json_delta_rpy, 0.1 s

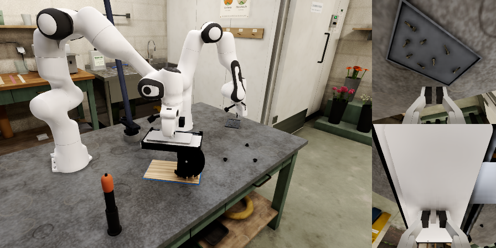R 439 -20 212, 0 0 -100, -65 76 0, 16. L 261 715 56, 3 6 -100, -89 46 0, 7. Camera 1133 -550 649, -69 60 -41, 65 76 2

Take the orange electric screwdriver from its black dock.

{"right": {"position": {"x": 0.0, "y": -0.7, "z": 1.5}, "grip": 0.27}, "left": {"grip": 0.10}}
